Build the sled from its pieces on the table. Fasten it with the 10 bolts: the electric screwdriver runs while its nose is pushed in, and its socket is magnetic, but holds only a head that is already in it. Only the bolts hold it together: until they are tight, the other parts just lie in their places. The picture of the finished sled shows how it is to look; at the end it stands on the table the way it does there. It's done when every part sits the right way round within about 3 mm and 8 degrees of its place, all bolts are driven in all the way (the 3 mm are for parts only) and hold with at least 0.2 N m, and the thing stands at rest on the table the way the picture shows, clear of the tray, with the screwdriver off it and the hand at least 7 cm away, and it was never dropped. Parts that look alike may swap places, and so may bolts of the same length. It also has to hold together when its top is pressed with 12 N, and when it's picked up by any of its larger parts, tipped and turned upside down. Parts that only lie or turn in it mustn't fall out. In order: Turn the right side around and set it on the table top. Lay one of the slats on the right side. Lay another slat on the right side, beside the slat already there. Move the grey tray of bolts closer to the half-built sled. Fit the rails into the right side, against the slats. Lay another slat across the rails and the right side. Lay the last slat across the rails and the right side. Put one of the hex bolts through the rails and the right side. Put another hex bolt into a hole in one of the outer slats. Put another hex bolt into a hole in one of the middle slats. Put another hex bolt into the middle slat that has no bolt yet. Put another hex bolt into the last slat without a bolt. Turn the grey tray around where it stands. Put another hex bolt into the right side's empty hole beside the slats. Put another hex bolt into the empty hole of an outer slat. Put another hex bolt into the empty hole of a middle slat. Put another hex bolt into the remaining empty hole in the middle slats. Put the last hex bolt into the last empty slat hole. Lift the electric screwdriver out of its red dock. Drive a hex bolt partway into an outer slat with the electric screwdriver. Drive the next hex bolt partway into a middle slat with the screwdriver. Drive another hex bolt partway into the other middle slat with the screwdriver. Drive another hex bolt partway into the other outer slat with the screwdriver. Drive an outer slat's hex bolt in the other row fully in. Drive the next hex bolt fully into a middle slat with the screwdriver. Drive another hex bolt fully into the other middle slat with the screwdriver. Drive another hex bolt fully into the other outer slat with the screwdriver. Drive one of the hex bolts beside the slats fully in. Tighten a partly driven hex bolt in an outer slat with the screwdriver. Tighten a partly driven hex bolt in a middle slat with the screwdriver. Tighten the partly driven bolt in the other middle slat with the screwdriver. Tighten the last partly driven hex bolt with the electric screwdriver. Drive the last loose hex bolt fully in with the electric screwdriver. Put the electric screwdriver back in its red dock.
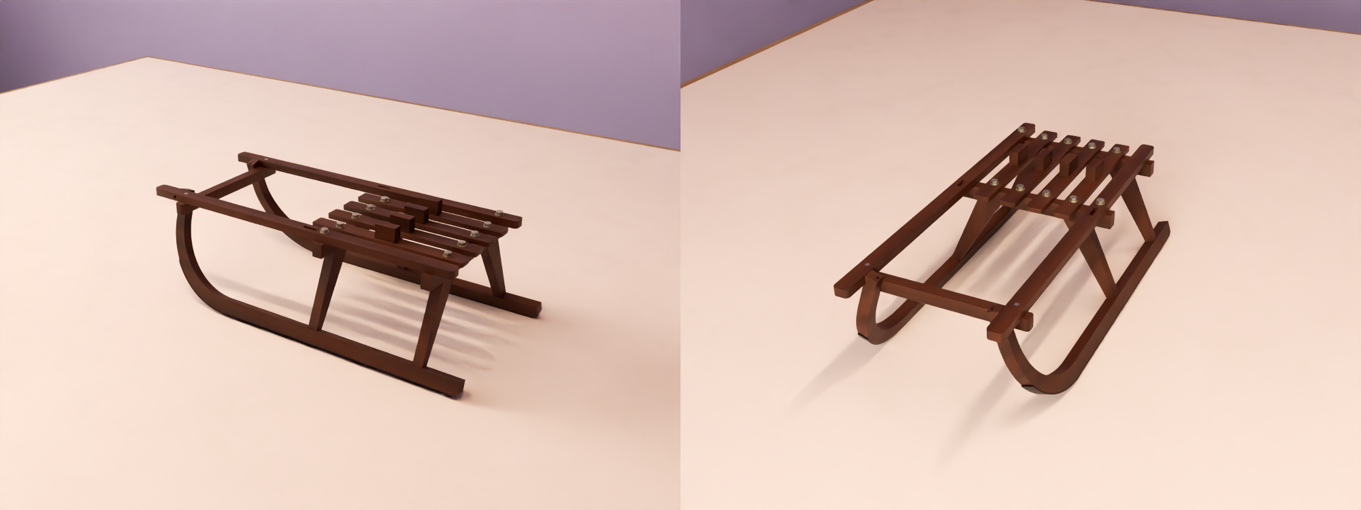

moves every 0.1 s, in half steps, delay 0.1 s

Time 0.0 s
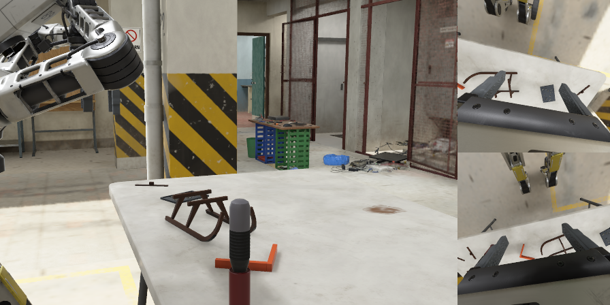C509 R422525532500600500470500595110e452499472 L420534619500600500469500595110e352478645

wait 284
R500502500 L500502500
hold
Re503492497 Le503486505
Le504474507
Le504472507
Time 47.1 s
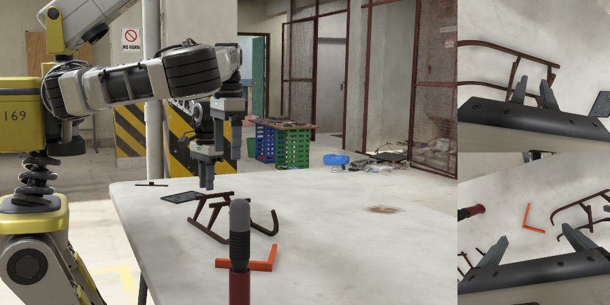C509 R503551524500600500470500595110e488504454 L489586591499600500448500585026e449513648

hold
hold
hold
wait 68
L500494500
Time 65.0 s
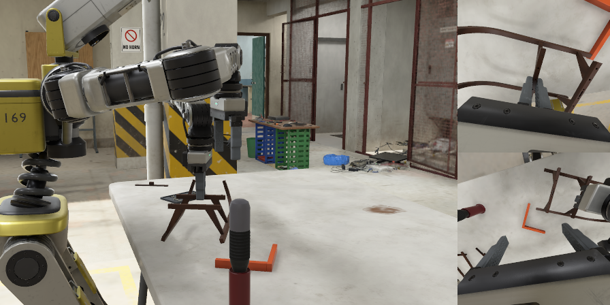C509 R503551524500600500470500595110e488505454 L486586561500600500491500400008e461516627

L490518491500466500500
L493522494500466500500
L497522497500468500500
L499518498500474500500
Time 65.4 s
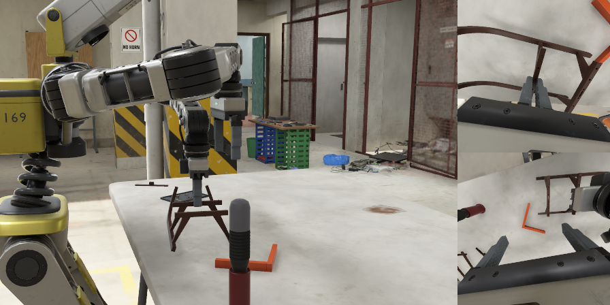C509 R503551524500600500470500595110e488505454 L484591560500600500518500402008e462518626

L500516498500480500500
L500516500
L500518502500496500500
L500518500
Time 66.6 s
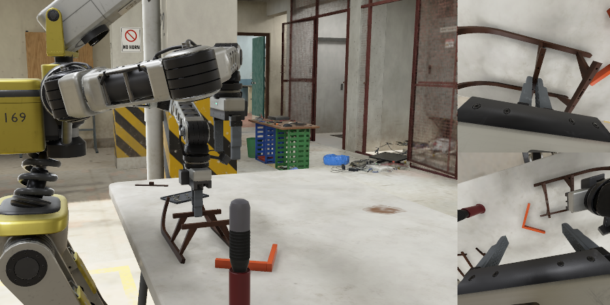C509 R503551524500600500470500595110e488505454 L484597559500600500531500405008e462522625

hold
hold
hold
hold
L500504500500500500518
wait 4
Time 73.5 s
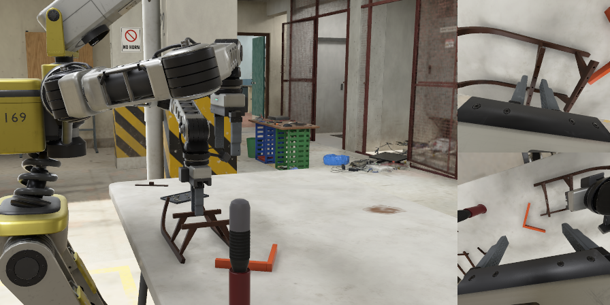C509 R503547524500600500472500596110e488503454 L484594559500600500531500405026e462521625

R519466416500522500500 L485422535500522500500
R520482402500526500500 L475426558500526500500
R521498398498528500500 L472434573500530500500
R522508396498528500500 L470442581501534502500
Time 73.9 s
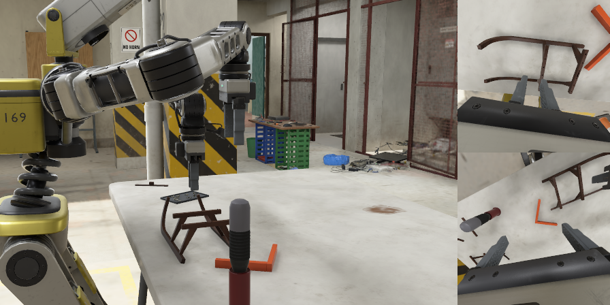C509 R507540507500600501488499599110e479504443 L481578567500600500516500401026e458511635

R521512398500530502500 L469446585501534502500
R521514400500532500486 L467448584500536500500
R523516401498532500500 L467452584500536500500
R523520399498534500483 L467454584501536502500
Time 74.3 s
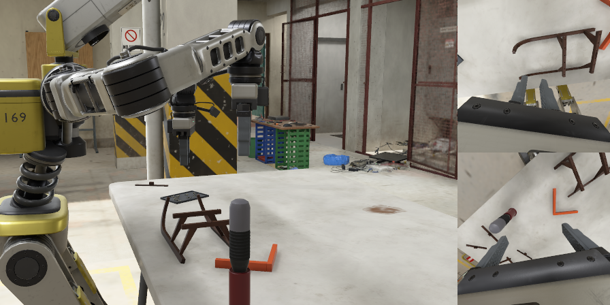C509 R512543484500600501511499599102e467509432 L474566585500600500490500401026e445505651

R523522399498534500500 L467454584501538502500
R523520401500534500488 L466452586502538500500
R523518401500536500500 L466450586500536500500e410490546
R523516401498536500488 L468450587500534502500
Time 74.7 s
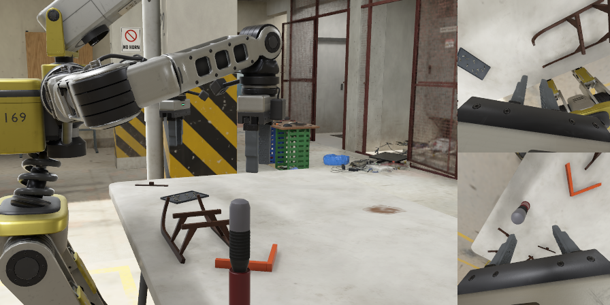C509 R517547462500600501537499593073e457513426 L466555604500600500462500407026e427503665

R523516401498534500500 L468456587501532502500
R523516399498534500489 L467464584502528500500
R523518399498534500500 L472488571502522500500
R523522401498534500488 L479516552501518502500
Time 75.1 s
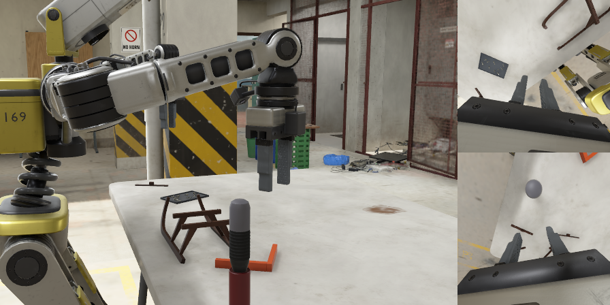C509 R522551439500600500560500580050e454514425 L459545623501600500441500419026e407504672

R523536409498534500500 L488530532500512502500
R520552418500534498491 L495528513500508500500
R516572434499532498500 L499518504
R514588450498530500500
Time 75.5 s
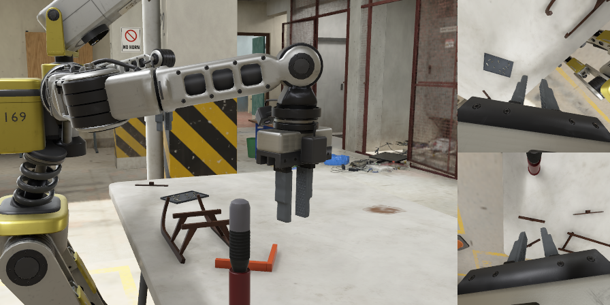C509 R526559419499600501579500561029e455514425 L455550630500600499433500426026e399507674

R513598466498528500500
R508602477499528498500
R505600487500526498500
R502596490500524500500e526510513
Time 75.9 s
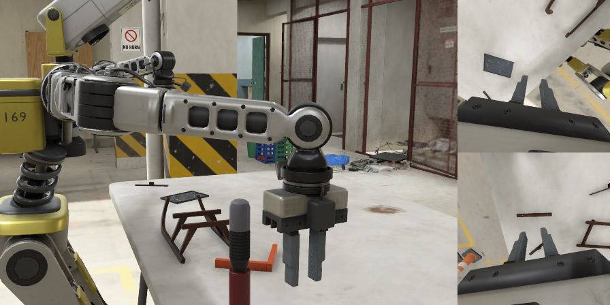C509 R528579410500600500591501542029e459516427 L456550631500600500433500426026e399508674

R503586497500520500500
R502570499500514498500
R500552500500508498500
R500534500
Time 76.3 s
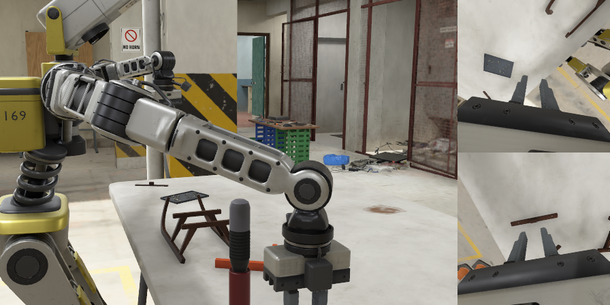C509 R529598408500600500596500528029e465520430 L456550631500600500433500426026e399507674

R500518502
R500506500498500500500
hold
hold
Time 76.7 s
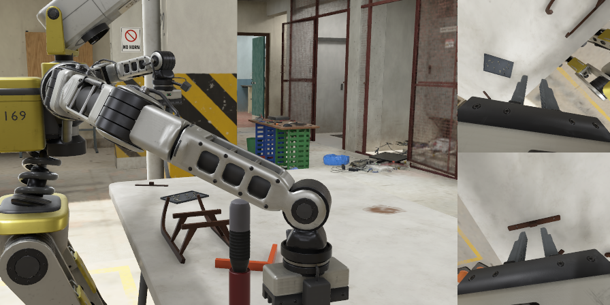C509 R529603409500600500596500526029e466521431 L456550631500600500433500426026e399507674

hold
R500500500
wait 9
R500504500
R500514502
R499526506
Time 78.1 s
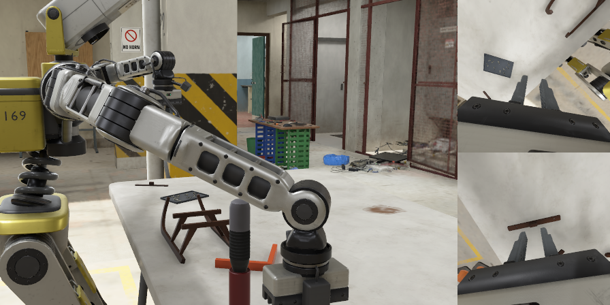C509 R529604409500600499596500526029e466521431 L456550631500600500433500426026e399507674

R500530508
R501528506
R500524502
R500522502
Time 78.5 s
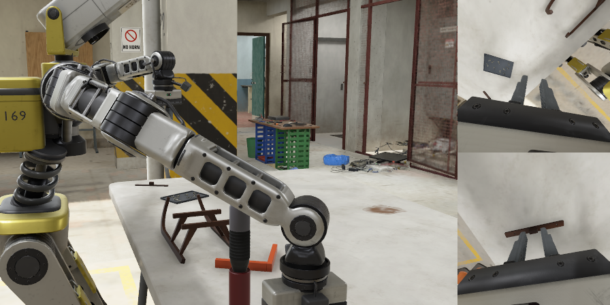C509 R528610410500600499596500526029e467524433 L456550631500600500433500426026e399507674

R501518502
R500514500
R500508498
hold
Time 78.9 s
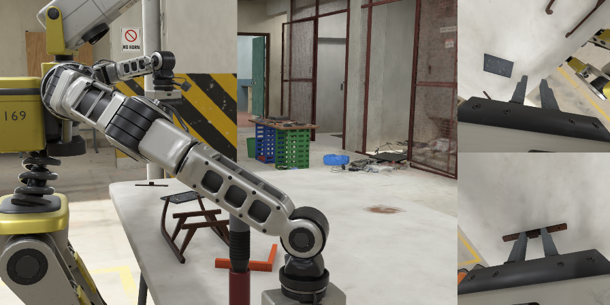C509 R528614410500600499596500526029e469526434 L456550631500600500433500426026e399507674

hold
R500500500500500500471
hold
hold
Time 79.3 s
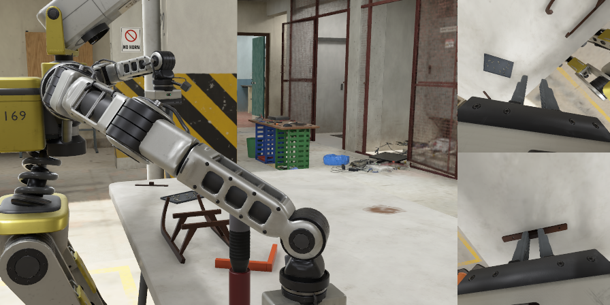C509 R528614410500600499596500526017e469526434 L456550631500600500433500426026e399507674

R500500500
hold
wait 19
R500496500
R500482500
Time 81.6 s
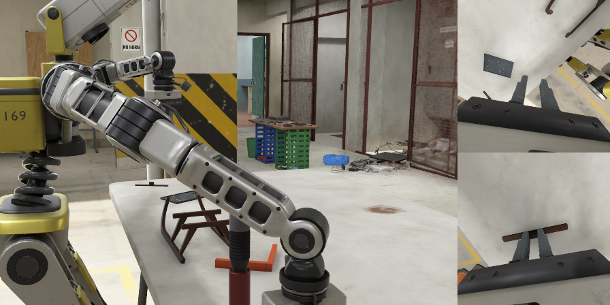C509 R528614410500600499596500526017e469526434 L456550631500600500433500426026e399507674

R500462500500502500500
R500436500502506500500
R498414501502510500500
R497402503500514500500
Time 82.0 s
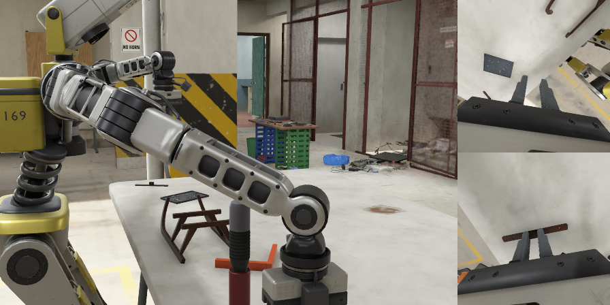C509 R528600410500600500598500522017e464520430 L456550631500600500433500426026e399507674

R499398504500514500500
R499396506500514502500
R498396510500516502500
R497398514500518500500
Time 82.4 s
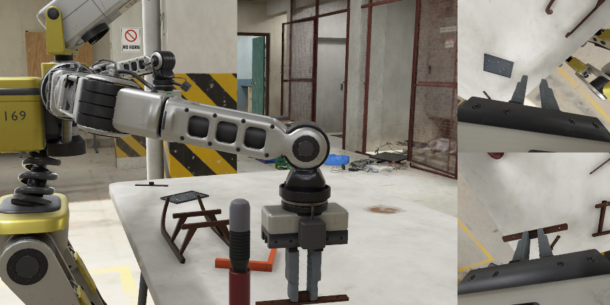C509 R528580411500600500599500513017e459516427 L456550631500600500433500426026e399507674

R494398515502518500500
R495398521501518502500
R493400529500518502500
R491404537500520500500
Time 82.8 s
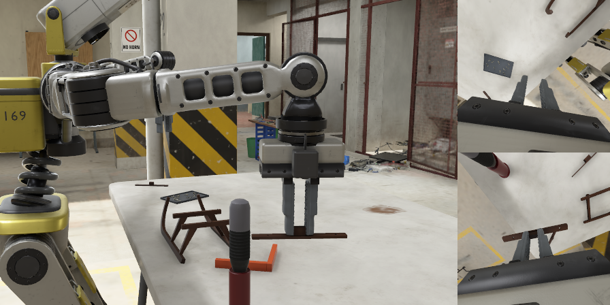C509 R527557415500600500600500498017e456513426 L456550631500600500433500426026e399507674

R487408544500520500500
R483420560500520502500
R478436571500520502500
R479460569502516500500
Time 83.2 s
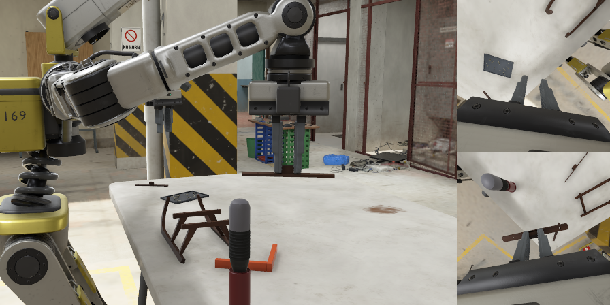C509 R523538426500600499599500483017e457512426 L456550631500600500433500426026e399507674

R482482557502512500500e492490498
R485492552502510500500
R484494558502512500500
R475498574502516500500
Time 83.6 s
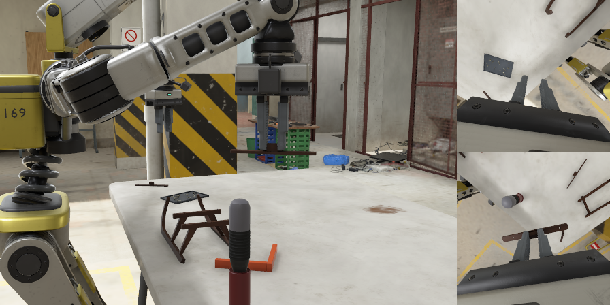C509 R519534439500600499596499473017e456510426 L456550631500600500433500426026e399506674

R471498594502520500500e500492502 L500500500
R469498601502522500500 Le502508499
R468498603501522502500e513482507
R469498601500522502500 Le502506499
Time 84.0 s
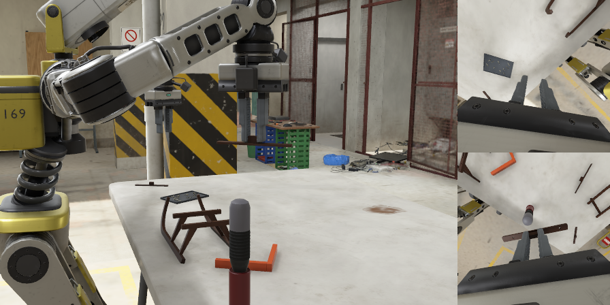C509 R513534459500600500591500459017e456510426 L455551631500600500433500426026e399507674

R466500613502524500500e519456515
R468502605502524500500 Le502506500
R469496601502522500500e527452525
R469502600501522502500 Le500506498
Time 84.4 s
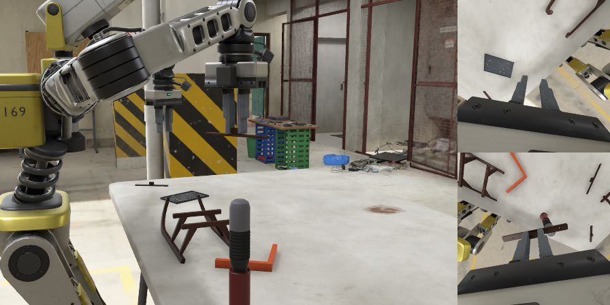C509 R506533482500600500583500444017e461502429 L455551631500600500433500426026e399507674

R471496600502522500500
R469498601502522500500
R466500603502522500500
R468500603502522500500
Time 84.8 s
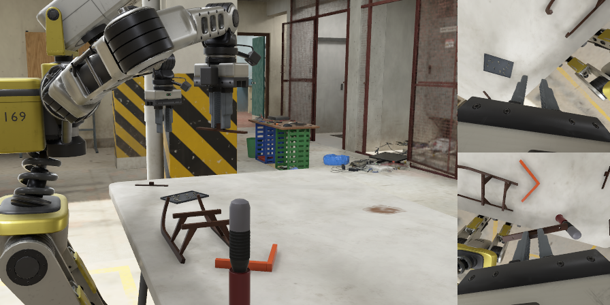C509 R499533503500600499572500431017e469492437 L456550631500600500433500426026e399507674

R470502604502520500500e542444570
R472510604502520500500
R473522600502520500500
R473540592502520499500
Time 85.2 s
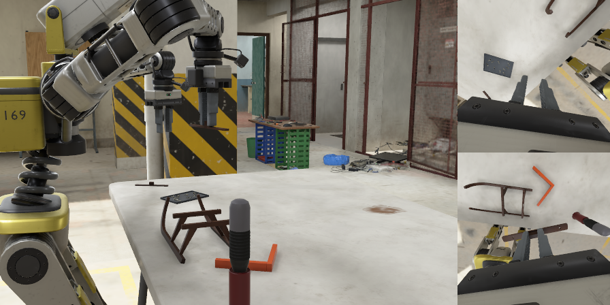C509 R492534526500600499560500420017e478481453 L456550631500600500433500426026e399507674

R476558581502518499500e532484578
R482576566502518500500
R487590552502518500500
R492600539502516500500
